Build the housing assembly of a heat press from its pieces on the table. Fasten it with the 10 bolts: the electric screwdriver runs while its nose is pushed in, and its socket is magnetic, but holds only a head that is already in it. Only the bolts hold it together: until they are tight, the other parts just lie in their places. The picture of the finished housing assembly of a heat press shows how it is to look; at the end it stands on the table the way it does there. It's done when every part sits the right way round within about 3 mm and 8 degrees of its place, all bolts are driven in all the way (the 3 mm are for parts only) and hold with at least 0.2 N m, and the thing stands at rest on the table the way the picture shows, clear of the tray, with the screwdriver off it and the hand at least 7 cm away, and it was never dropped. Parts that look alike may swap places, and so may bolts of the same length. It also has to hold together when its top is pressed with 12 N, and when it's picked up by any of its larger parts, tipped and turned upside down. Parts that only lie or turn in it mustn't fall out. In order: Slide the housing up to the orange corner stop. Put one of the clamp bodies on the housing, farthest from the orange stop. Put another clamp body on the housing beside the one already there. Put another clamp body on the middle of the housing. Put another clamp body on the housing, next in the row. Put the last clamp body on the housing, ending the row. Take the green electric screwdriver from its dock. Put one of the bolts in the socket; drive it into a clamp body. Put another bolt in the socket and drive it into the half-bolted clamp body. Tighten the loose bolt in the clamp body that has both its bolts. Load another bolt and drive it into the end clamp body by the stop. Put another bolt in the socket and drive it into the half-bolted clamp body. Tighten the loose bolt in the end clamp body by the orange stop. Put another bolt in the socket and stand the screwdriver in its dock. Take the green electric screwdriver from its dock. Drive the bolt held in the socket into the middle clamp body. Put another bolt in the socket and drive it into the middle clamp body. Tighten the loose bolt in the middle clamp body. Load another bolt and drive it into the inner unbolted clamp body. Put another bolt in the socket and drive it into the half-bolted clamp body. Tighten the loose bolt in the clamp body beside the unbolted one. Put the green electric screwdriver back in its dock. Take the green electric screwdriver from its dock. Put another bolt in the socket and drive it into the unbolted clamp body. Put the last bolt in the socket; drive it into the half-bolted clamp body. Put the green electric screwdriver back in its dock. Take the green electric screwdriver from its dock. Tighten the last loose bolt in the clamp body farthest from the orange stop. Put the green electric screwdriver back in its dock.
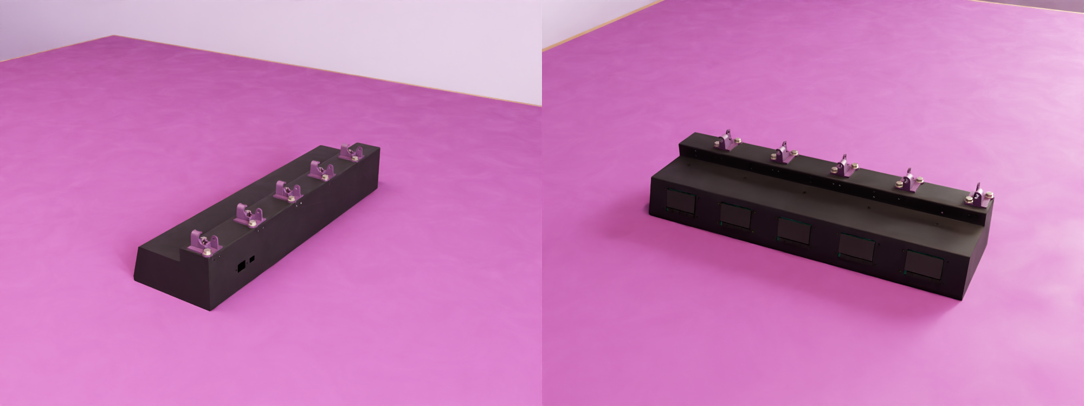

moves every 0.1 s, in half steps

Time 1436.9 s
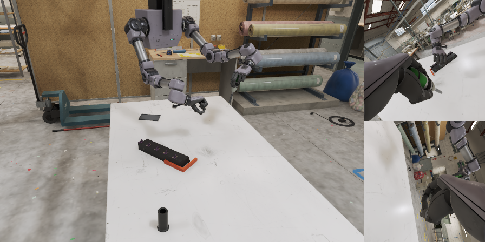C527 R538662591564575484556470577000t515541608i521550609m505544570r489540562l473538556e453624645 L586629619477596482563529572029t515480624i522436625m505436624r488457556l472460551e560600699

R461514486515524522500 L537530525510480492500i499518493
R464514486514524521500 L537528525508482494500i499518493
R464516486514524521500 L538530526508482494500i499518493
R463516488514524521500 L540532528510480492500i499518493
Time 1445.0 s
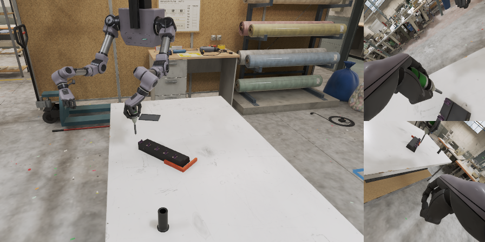C527 R325676628500600500563500422000t515541608i521550609m505544570r489540562l473538556e350627713 L437655564502600501593497537029t515480624i522436625m505437624r488457556l472460551e470612649

Lt504468490i499517493m500516492
Lt503469491i499517494
hold
Li499516494
Li499516494
Lt503470491i499516494m500515492
Li499516494
Lt503469491i499517494
Lm500516492
hold
Li499517494
Lt504469491i499517494
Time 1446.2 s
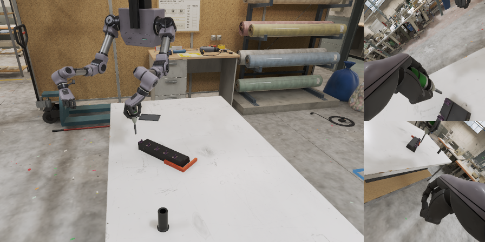C527 R325676628500600500563500422000t515541608i521550609m505544570r489540562l473538556e350627713 L437655564502600501593497537029t515480624i522436625m505437624r488457556l472460551e470612649

Li499517494
Li499517494
Lt503469491i499517494
Li499517494
Li499517494
Li499516494m500515493
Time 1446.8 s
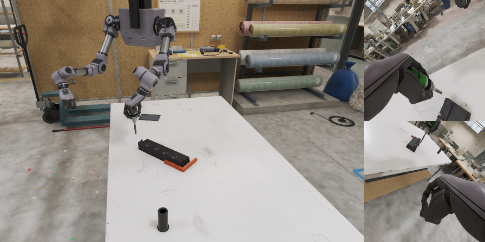C527 R325676628500600500563500422000t515541608i521550609m505544570r489540562l473538556e350627713 L437655564502600501593497537029t515480624i522436625m505437624r488457556l472460551e470612649

Li499516494
Li499516494
Li499517494
Li499517494
Li499516494
Li499516494
Li499516494
Li499516494
Li499516494
Li499516494
Li499516494
Li499516494
Li499516494
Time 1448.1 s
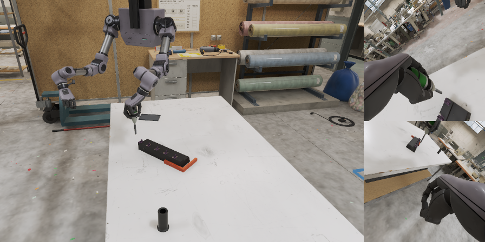C527 R325676628500600500563500422000t515541608i521550609m505544570r489540562l473538556e350627713 L437655564502600501593497537029t515480624i522436625m505436624r488457556l472460551e470612649

Li499516494
Li499516494
Li499516494
Li499517494
Li499517494
L503502500i499516494
L506510500i499516494
L511522499i499516494
L515532498i499516494
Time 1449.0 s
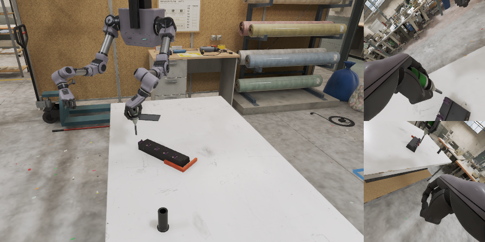C527 R325676628500600500563500422000t515541608i521550609m505544570r489540562l473538556e350627713 L438658564502600501593497537029t515480624i522436625m505436624r488457556l472460551e470612649

L517536496i499516494
L514530496i499516494
L508522497i499516494
L504512498i499516494
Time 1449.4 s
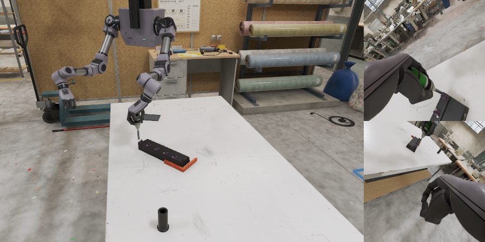C527 R326676628500600500563500422000t515541608i521550609m505544570r489540562l473538556e350627713 L441665564502600501593497537029t515480624i522436625m505436624r488457556l472460551e472612649

Li499516494
Li499517494
L499498499i499517494
Li499516494
Li499516494
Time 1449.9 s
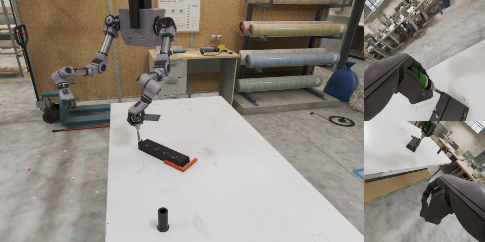C527 R325676628500600500563500422000t515541608i521550609m505544570r489540562l473538556e350627713 L441666564502600501593497537029t515480624i522436625m505437624r488457556l472460551e472612649

Li499516494
Li499516494
Li499516494
Li499516494
Li499517494
Li499517494
Li499516494
Li499516494
Li499516494
Li499516494
Li499516494
Li499517494
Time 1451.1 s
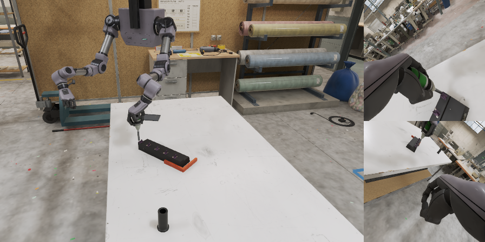C527 R325676628500600500563500422000t515541608i521550609m505544570r489540562l473538556e350627713 L441666564502600501593497537029t515480624i522436625m505437624r488457556l472460551e472612649

Li499517494
Li499516494
Li499516494
Li499516494
Li499516494
Li499516494
Li499517494
Li499517494
Li499516494
Li499516494
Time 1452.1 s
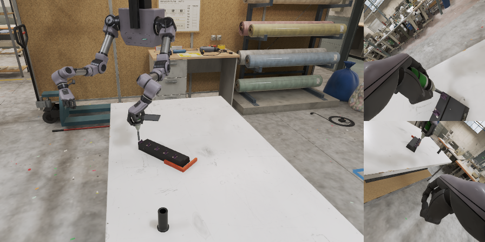C527 R325676628500600500563500422000t515541608i521550609m505544570r489540562l473538556e350627713 L441666564502600501593497537029t515480624i522436625m505437624r488457556l472460551e472612649

Li499516494
Li499516494
Li499517494
Li499517494
Li499516494
Li499516494
Li499516494
Li499516494
Li499517494
Li499517494
Li499516494
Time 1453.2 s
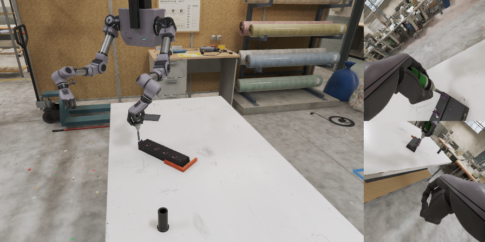C527 R325676628500600500563500422000t515541608i521550609m505544570r489540562l473538556e350627713 L441666564502600501593497537029t515480624i522436625m505437624r488457556l472460551e472612649

Li499516494
Li499516494
Li499516494
Li499517494
Li499517494
Li499516494
Li499516494
L500498500t503470491i499516494
L499498501i499516494
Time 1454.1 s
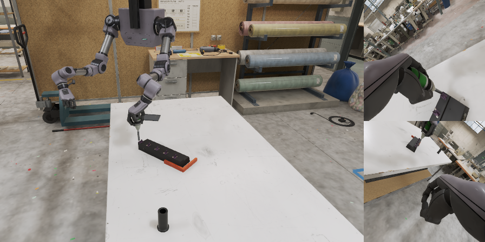C527 R325676628500600500563500422000t515541608i521550609m505544570r489540562l473538556e350627713 L441666564502600501593497537029t515480624i522436625m505437624r488457556l472460551e472612649

L499500501t503469491i499517494
L499502501i499517494
Li499517494
L500500500i499517494
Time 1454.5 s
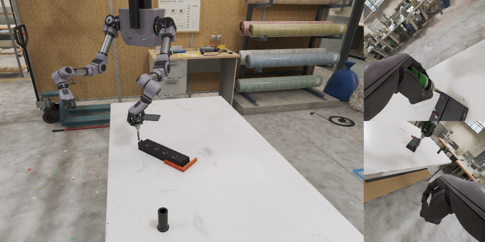C527 R325676628500600500563500422000t515541608i521550609m505544570r489540562l473538556e350627713 L441667564502600501593497537029t515480624i522436625m505437624r488457556l472460551e472613649

L500500500i499516494
Li499516494
L501500499t503470491i499516494
L501500499i499516494
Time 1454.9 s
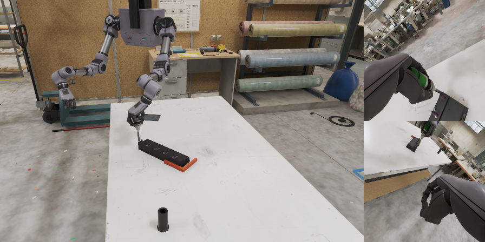C527 R325676628500600500563500422000t515541608i521550609m505544570r489540562l473538556e350627713 L441667564502600501593497537029t515480624i522436625m505437624r488457556l472460551e472613649

L500500500t503469491i499517494
Li499517494
L500500503i499517494
L500498500i499517494
Li499517494
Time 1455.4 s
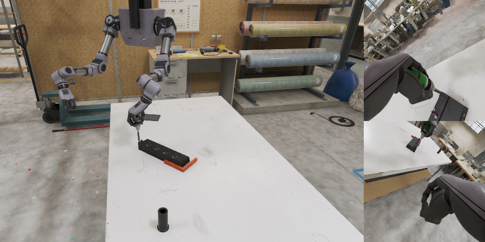C527 R325676628500600500563500422000t515541608i521550609m505544570r489540562l473538556e350627713 L441667564502600501593497537029t514480624i522436625m505436624r488457556l472460551e472613649

Li499517494
Li499517494
Li499517494
Li499517494
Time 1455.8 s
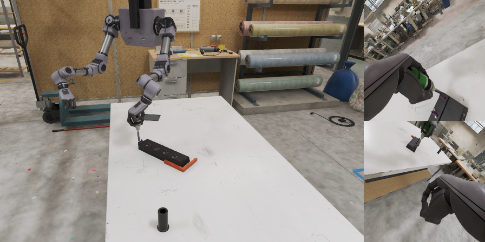C527 R325676628500600500563500422000t515541608i521550609m505544570r489540562l473538556e350627713 L441668564502600501593497537029t515480624i522436625m505436624r488457556l472460551e472613649

Li499516494
Li499516494
Lt504470492i499516494
Li499516494
Li499516494
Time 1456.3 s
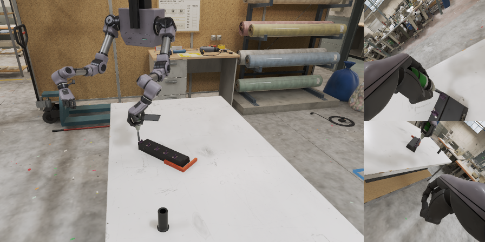C527 R325676628500600500563500422000t515541608i521550609m505544570r489540562l473538556e350627713 L441667564502600501593497537029t515480624i522436625m505437624r488457556l472460551e472613649

Lt503470491i499516494
Li499516494
Li499516494m499514493
Lt503469491i499517494m499515493
Li499517494
Li499517494
Li499517494
Li499517494
Li499517494
Lt503470491i499517494
Li499516494
L497498500i499516494
Li499517494
L499500501i499517494
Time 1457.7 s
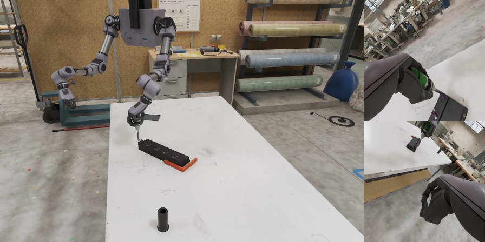C527 R325676628500600500563500422000t515541608i521550609m505544570r489540562l473538556e350627713 L441668564502600501593497537029t515480624i522436625m505436624r488457556l472460551e471613649

L500502500i499517494
L501502499i499517494
Li499517494
L501498499i499517494
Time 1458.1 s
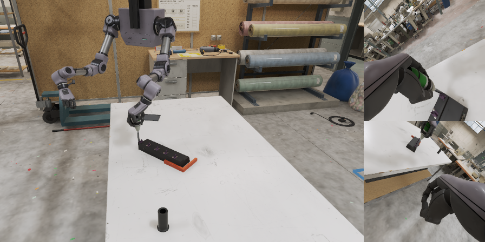C527 R325676628500600500563500422000t515541608i521550609m505544570r489540562l473538556e350627713 L441668564502600501593497537029t515480624i522436625m505436624r488457556l472460551e471613649

L501500499i499517494
Li499517494
Li499516494
Li499516494
Li499517494
Li499517494
Lt503469491i499517494
Li499517494
Li499517494
Lt503470491i499517494
Li499516494
Li499516494
Li499517494
Lt503469491i499517494
Li499517494
Li499517494
Lt503470491i499517494
Li499516494
Li499516494
Li499517494
Lt503469491i499517494
Li499517494
Li499517494
Li499517494
Lt503470491i499516494
Li499516494
Li499516494
Li499517494
Lt503469491i499517494
Li499517494
Li499517494
Li499517494
Lt503470491i499516494
Li499516494
Li499516494
L499498501i499517494
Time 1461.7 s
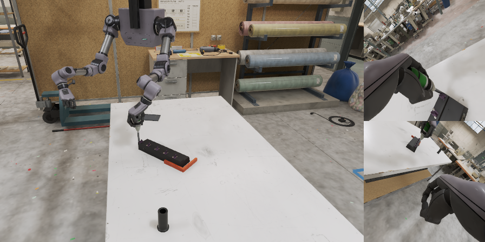C527 R325676628500600500563500422000t515541608i521550609m505544570r489540562l473538556e350627713 L441668564502600501593497537029t515480624i522436625m505436624r488457556l472460551e471613649

L497498500t503469491i499517494
L499500499i499517494
L501500496i499517494
L503500497i499516494
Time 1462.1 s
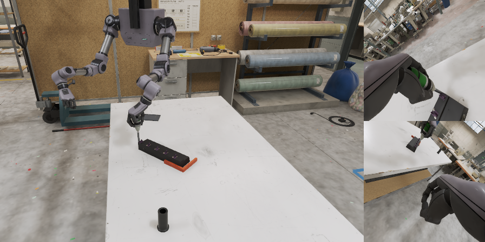C527 R325676628500600500563500422000t515541608i521550609m505544570r489540562l473538556e350627713 L441668564502600501593497537029t515480624i522436625m505436624r488457556l472460551e471613649

L504500501t503470491i499516494
L503500503i499516494
L502500504i499517494
L497500503t503469491i499517494
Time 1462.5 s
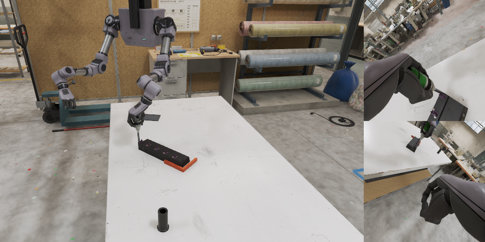C527 R325676628500600500563500422000t515541608i521550609m505544570r489540562l473538556e350627713 L441668565502600501593498537029t515480624i522436625m505436624r488457556l472460551e472613650

L496500502500500500500i499517494
L497500497i499517494
L500500497i499516494
Li499516494
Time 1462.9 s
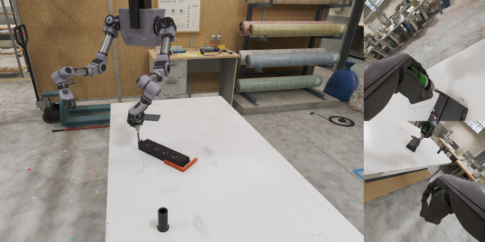C527 R326676627500600500563500422000t515541608i521550609m505544570r489540562l473538556e350627713 L441669564502600501593497537029t514480624i522436625m505436624r488457556l472460551e471613650

L501500501t504470491i499516494
Li499516494
Li499517494
Lt504469491i499517494
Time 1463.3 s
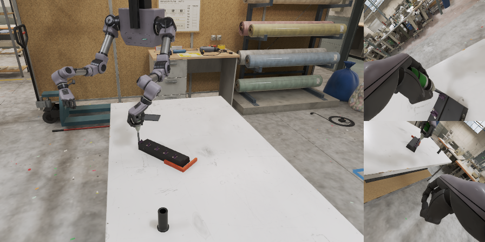C527 R325676628500600500563500422000t515541608i521550609m505544570r489540562l473538556e350627713 L441668565502600501593498537029t515480624i522436625m505436624r488457556l472460551e472613650

Li499517494
Li499517494
Li499517494
Li499517494
Li499517494
Li499516494
Li499516494
Lt503470491i499516494
Li499517494
Li499517494
Lt504469491i499517494
Li499517494
Li499517494
Li499517494
Li499517494
Li499517494
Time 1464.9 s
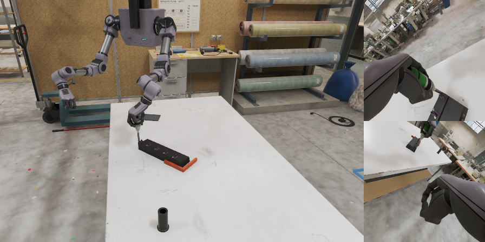C527 R325676628500600500563500422000t515541608i521550609m505544570r489540562l473538556e350627713 L441669565502600501593498537029t515480624i522436625m505436624r488457556l472460551e472613650

Li499516494
Li499516494
Li499516494
Li499517494
Li499517494
Li499517494
Li499517494
Li499517494
Li499517494
Li499516494
Li499516494
Lt503470491i499516494
Li499517494
Lt503469491i499517494
Lt504469491i499517494
Li499517494
L500502500i499517494
L499504501i499517494
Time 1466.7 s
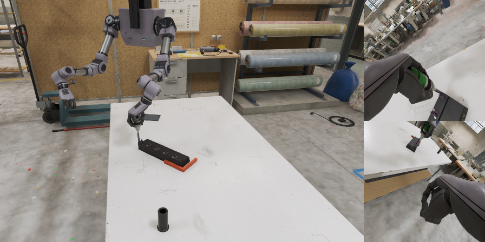C527 R325676627500600500563500422000t515541608i521550609m505544570r489540562l473538556e350627713 L441669564502600501593498537029t515480624i522436625m505436624r488457556l472460551e472613650

Li499517494
L500506503i499516494
L500508503i499516494
L500510503i499517494
L500510503i499517494
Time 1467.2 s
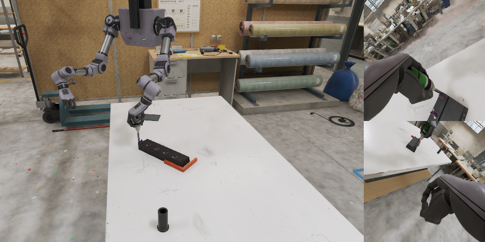C527 R326676627500600500563500422000t515541608i521550609m505544570r489540562l473538556e350627713 L441669564502600501593498537029t515480624i522436625m505437624r488457556l472460551e471613650

Li499517494
Li499517494
Li499517494
Li499517494
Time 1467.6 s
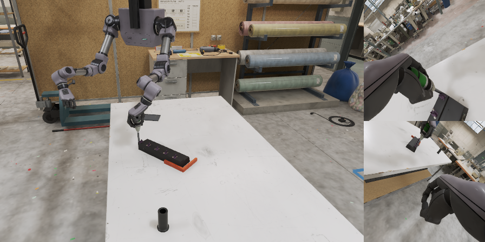C527 R325676627500600500563500422000t515541608i521550609m505544570r489540562l473538556e350627713 L441669564502600501593498537029t515480624i522436625m505437624r488457556l472460551e471613650

Li499517494
Lt503469491i499517494
Li499517494
Li499517494
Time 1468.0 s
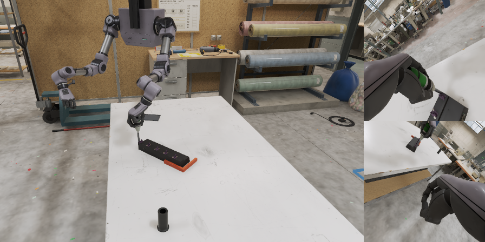C527 R325676627500600500563500422000t515541608i521550609m505544570r489540562l473538556e350627713 L441669564502600501593498537029t515480624i522436625m505437624r488457556l472460551e471613650

Li499517494
Li499517494
Li499517494
Li499517494
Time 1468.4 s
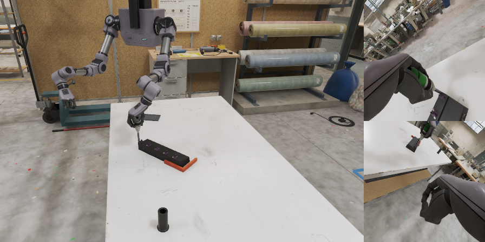C527 R325676627500600500563500422000t515541608i521550609m505544570r489540562l473538556e350627713 L441669564502600501593498537029t515480624i522436625m505437624r488457556l472460551e471613650

Li499517494
Li499517494
Li499517494
Li499517494
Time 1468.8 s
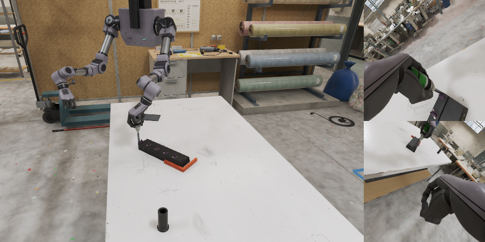C527 R325676627500600500563500422000t515541608i521550609m505544570r489540562l473538556e350627713 L441669565502600501593498537029t515480624i522436625m505437624r488457556l472460551e471613650

Li499517494
Li499517494
Li499517494
Li499517494
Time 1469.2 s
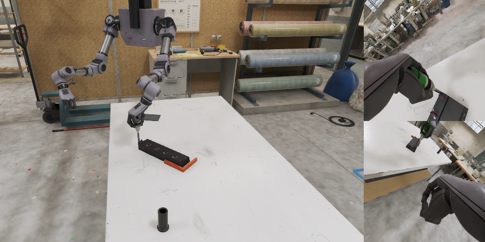C527 R325676627500600500563500422000t515541608i521550609m505544570r489540562l473538556e350627713 L441669565502600501593498537029t515480624i522436625m505437624r488457556l472460551e471613650

L500502503i499517494
L500500503i499517494
L499500501i499517494
L496500502499500499500i499517494
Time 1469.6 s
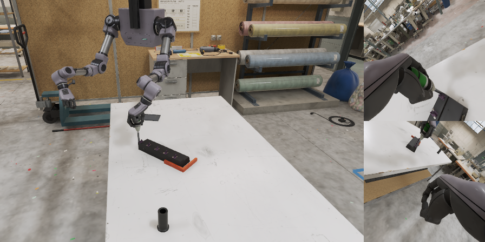C527 R325676627500600500563500422000t515541608i521550609m505544570r489540562l473538556e350627713 L441669565502600501593498537029t515480624i522436625m505436624r488457556l472460551e471613650

L490502505497500492500i499516494
L485502508494500486500i499516494
L479502511492500482500i499517494
L475504513489500479500i499517494
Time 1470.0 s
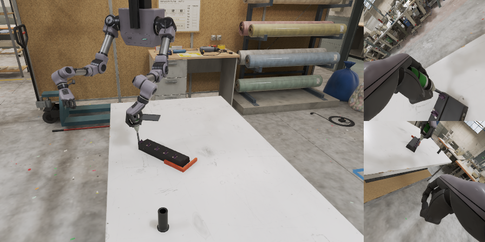C527 R325676627500600500563500422000t515541608i521550609m505544570r489540562l473538556e350627713 L439669566511599497592491537029t515480624i522436625m505436624r488457556l472460551e467616653

L472508513489500477500i499517494
L475508513487500475500i499516494
Rt500501500 L475510515487500475500i499516494
L478510515489500479500i499516494
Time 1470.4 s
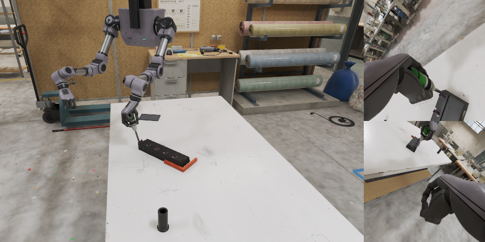C527 R325676627500600500563500422000t515541608i521550609m505544570r489540562l473538556e350627713 L434670568529595488590478539029t515480624i522436625m505436624r488457556l472460551e458619659

L482508511491500483500i499517494
L488506508495500488500i499517494
L493500505498500493500i499517494
L497492500i499517494
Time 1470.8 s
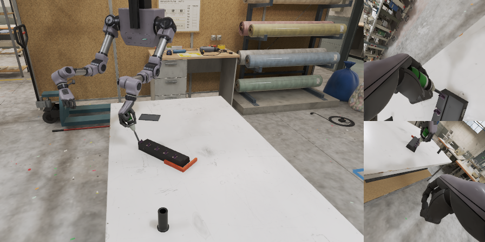C527 R325676628500600500563500422000t515541608i521550609m505544570r489540562l473538556e350627713 L431672570537591484587472540029t514480624i522436625m505436624r488457556l472460551e453620662

L496484499i499517494
L493478499t504470491i499516494
L492478500i499516494
L496484502i499516494
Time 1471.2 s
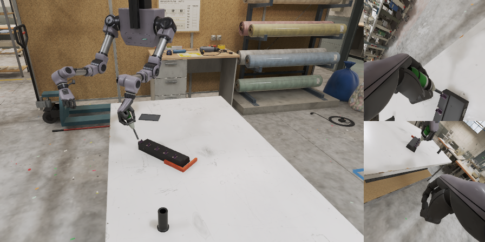C527 R325676628500600500563500422000t515541608i521550609m505544570r489540562l473538556e350627713 L430668570537591484587472540029t515480624i522436625m505436624r488457556l472460551e452620662

L499490501i499517494
Lt503469491i499517494
Li499517494
Li499517494
Lt503470491i499517494
Li499516494m499514493
Li499516494
Li499517494
Lt503469491i499517494m499515493
Li499517494
Li499517494
Li499517494
Lt503470491i499517494
Li499517494
Li499516494m499514493
Li499517494
Li499517494
Lt503469491i499517494
Li499517494
Li499517494
Lt503470491i499517494
Li499517494
Li499517494
Li499517494
Li499517494
Li499517494
Li499517494
Li499517494
Li499517494
Li499517494
Li499517494
Li499517494
Li499517494
Lt502470491i499517494
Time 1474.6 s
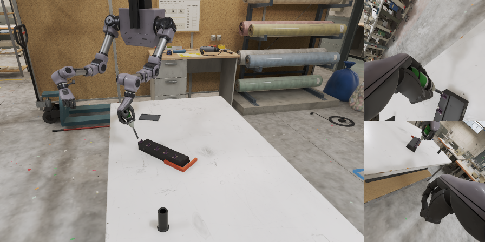C527 R325676628500600500563500422000t515541608i521550609m505544570r489540562l473538556e350627713 L430667570537591484587472540029t515480624i522436625m505436624r488457556l472460551e452620662

Li499517494
Li499517494
Li499517494
Lt503470491i499517494
Li499517494
Li499517494
Li499517494
Li499517494
Li499517494
Lt504470491i499517494
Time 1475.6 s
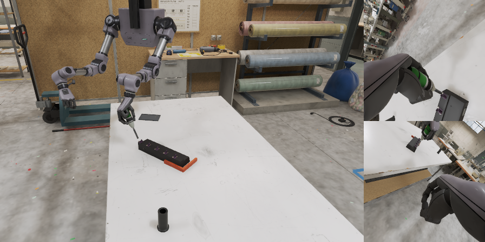C527 R325676628500600500563500422000t515541608i521550609m505544570r489540562l473538556e350627713 L430667570537591484587472540029t514480624i522436625m505436624r488457556l472460551e452620662

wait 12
Li499517493
hold
Lt503469491i499517494
Lt503468490i499518493m500515493
Lt503467489i499518493m500516492
Li499518493
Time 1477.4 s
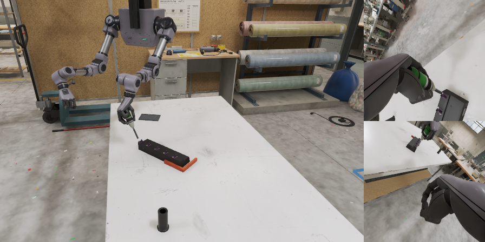C527 R325676628500600500563500422000t515541608i521550609m505544570r489540562l473538556e350627713 L430667570537591484587472540029t515480624i522436625m505436624r488457556l472460551e452620662

Li499518493
Lt503467490i499518493
Li499518493
Lt503468490i499518493m500516493
Lt503469490i499517493m499515493
Lt503469491i499517494
Lt503470491i499517494
Li499517494m499514493
Li499517494
Lt503471491i499516494
Li499516494
Li499517494
Lt503469491i499517494m499515493
Lt503468490i499518493
Li499518493
Li499518494
Lt503469491i499517494
Li499517494
Lt503470491i499517494
Li499517494
Li499517494
hold
Li499517494
Li499517494
Li499517494
Li499517494
Li499517494
Li499517494
Li499517494
Li499517494
Li499517494
Li499517494
Li499517494
Li499517494
Li499517494
Li499517494
Li499517494
Li499517494
Li499517494
R500500503m500500501 L497496500500502500500i499517494
R502502510500496500500t500499500i500502500m500500502r500500501l500500501 L492488503502504504500i499517494
